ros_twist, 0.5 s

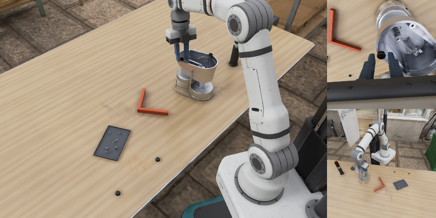R 175 -516 958, -2 24 -97, -100 -9 0, 25. Base. Camera 508 372 1679, -19 -65 -74, -96 27 1

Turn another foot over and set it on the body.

twist: {linear: {x: 0.025, y: 0.040, z: 0.045}, angular: {x: 0.21, y: 0.00, z: -0.07}}
gripper: {position: 0.027}
cmd_vel: {linear: {x: 0.000, y: 0.000}, angular: {z: 0.000}}
